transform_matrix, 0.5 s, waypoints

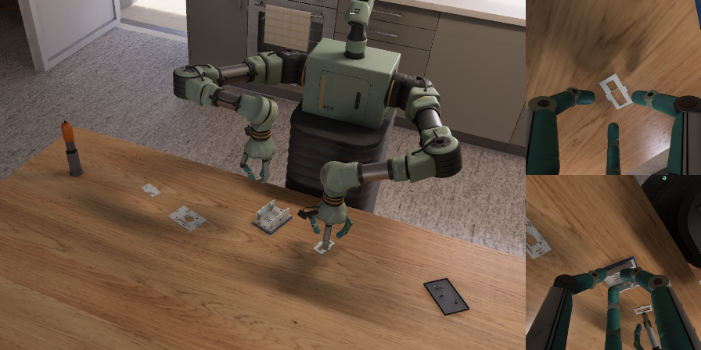R 399 -166 140, 0 0 -100, -31 95 0, 24, tips 0 -20 147, 17 10 147, -17 10 147. L 473 93 42, -1 0 -100, -35 -93 0, 58, tips 0 37 139, 32 -19 139, -32 -19 139. Base. Camera 1614 310 1158, -74 -28 -61, -39 92 4
right matrix: -0.952 -0.305 0.004 0.399 -0.305 0.952 0.003 -0.166 -0.005 0.002 -1.000 0.140; gripper: 0.024; thumb: 0.000 -0.020 0.147; index: 0.017 0.010 0.147; middle: -0.017 0.010 0.147
left matrix: 0.935 -0.355 -0.006 0.473 -0.355 -0.935 0.003 0.093 -0.006 -0.001 -1.000 0.042; gripper: 0.058; thumb: 0.000 0.037 0.139; index: 0.032 -0.019 0.139; middle: -0.032 -0.019 0.139
base: 0.000 0.000 0.000

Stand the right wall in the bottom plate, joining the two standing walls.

right matrix: -0.952 -0.305 0.003 0.399 -0.305 0.952 0.003 -0.166 -0.004 0.002 -1.000 0.140; gripper: 0.023; index: 0.018 0.010 0.147
left matrix: 0.935 -0.354 -0.004 0.472 -0.354 -0.935 0.002 0.094 -0.004 0.000 -1.000 0.010; index: 0.031 -0.018 0.138; middle: -0.031 -0.018 0.139
